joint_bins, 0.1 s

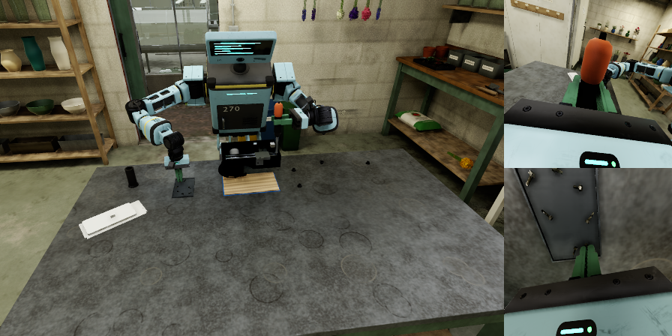R joints 103 60 -87 106 -101 81 40, 485 -329 775, 0 0 -100, 10 -100 0, 2. L joints 89 32 -32 84 -55 63 -54, 604 108 1112, 9 -100 0, -100 -9 0, 29. Torso joints 363. Base. Camera 1697 -108 1593, -84 9 -54, 11 99 0

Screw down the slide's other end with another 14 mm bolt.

128 128 128 128 128 128 128 0 127 128 128 128 128 128 127 1 128 128 128 128
